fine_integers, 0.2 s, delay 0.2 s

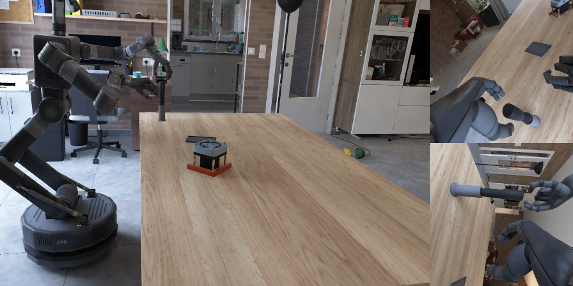R 479 -54 180, 75 -39 -54, 56 81 19, 51, tips 15 14 124, 23 80 125, 6 80 125, -10 40 66, -21 39 60. L 530 115 260, 0 -1 -100, -87 49 -1, 56, tips 15 -11 124, 24 -82 126, 6 -82 125, -10 -41 66, -21 -39 59. Base. Camera 427 -1956 536, 20 93 -31, 98 -19 5
47897,-5370,18027,7458,20081,-1466,5144,1512,1356,12414,2342,7974,12525,624,8025,12508,-1035,4041,6598,-2136,3901,5958,53014,11470,25951,15875,-27054,149,5621,1501,-1096,12421,2383,-8226,12554,613,-8207,12549,-1030,-4059,6557,-2121,-3942,5945,0,0,0

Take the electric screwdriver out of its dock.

45848,3150,16595,4864,18133,-1663,5162,1517,1335,12413,2341,7994,12527,619,8029,12544,-1037,4041,6603,-2117,3910,5929,53010,11525,25953,15872,-27064,149,5619,1502,-1083,12466,2380,-8246,12555,609,-8226,12552,-1031,-4068,6528,-2115,-3952,5924,-1,-3,0
